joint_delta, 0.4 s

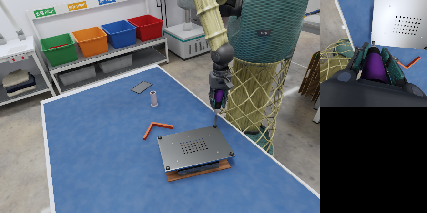R joints 137 16 20 125 -62 -28 -139, 588 -148 248, 1 0 -100, 38 -93 0, 35. Torso joints 761. Base. Camera 1362 -61 831, -71 -35 -61, -37 92 -9

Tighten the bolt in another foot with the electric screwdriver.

R501500497502500503506490 B500500500
